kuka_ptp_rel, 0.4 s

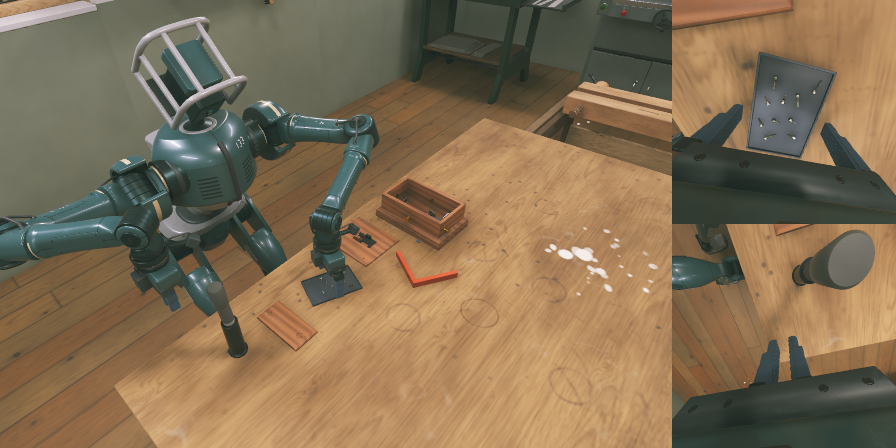R joints 137 71 -119 115 -70 99 -47, 371 -331 202, 1 0 -100, 100 0 1, 15. L joints 100 19 -111 93 -81 73 -42, 461 51 29, 0 0 -100, 93 -37 0, 110. Torso joints 261. Base. Camera 1059 -491 905, -55 53 -65, 72 69 -5

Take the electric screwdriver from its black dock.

L: PTP_REL {A1 0.72, A2 0.15, A3 0.58, A4 0.16, A5 0.64, A6 0.82, A7 -0.08}
